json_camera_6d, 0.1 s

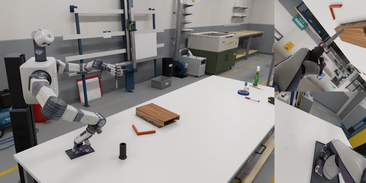R -330 366 1396, -5 97 23, -93 4 -36, 1, tips 18 35 106, 18 59 108, 7 44 74, -10 40 66, -21 39 60. L -102 -147 1846, 94 0 35, -30 -50 81, 0, tips 35 -64 103, 20 -39 66, 5 -37 66, -9 -32 64, -22 -30 63. Base. Camera 815, 3 -94 -33
{"right": {"position": [-0.330, 0.366, 1.396], "rotation": [0.365, 0.233, -0.902, -0.930, 0.043, -0.365], "gripper": 0.001, "thumb": [0.018, 0.035, 0.106], "index": [0.018, 0.059, 0.108], "middle": [0.007, 0.044, 0.074], "ring": [-0.010, 0.040, 0.066], "little": [-0.021, 0.039, 0.060]}, "left": {"position": [-0.102, -0.147, 1.846], "rotation": [-0.176, 0.867, 0.466, -0.300, -0.498, 0.814], "gripper": 0.000, "thumb": [0.035, -0.064, 0.103], "index": [0.020, -0.039, 0.066], "middle": [0.005, -0.037, 0.066], "ring": [-0.009, -0.032, 0.064], "little": [-0.022, -0.030, 0.063]}, "base": [0.000, 0.000, 0.000]}

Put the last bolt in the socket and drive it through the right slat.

{"right": {"position": [-0.330, 0.371, 1.398], "rotation": [0.365, 0.232, -0.901, -0.930, 0.044, -0.365], "gripper": 0.001, "thumb": [0.018, 0.035, 0.107], "index": [0.018, 0.059, 0.108], "middle": [0.007, 0.043, 0.074], "ring": [-0.010, 0.041, 0.066], "little": [-0.021, 0.039, 0.059]}, "left": {"position": [-0.102, -0.147, 1.846], "rotation": [-0.181, 0.868, 0.463, -0.299, -0.497, 0.814], "gripper": 0.000, "thumb": [0.034, -0.066, 0.102], "index": [0.021, -0.045, 0.058], "middle": [0.005, -0.045, 0.060], "ring": [-0.011, -0.042, 0.056], "little": [-0.022, -0.041, 0.048]}, "base": [0.000, 0.000, 0.000]}
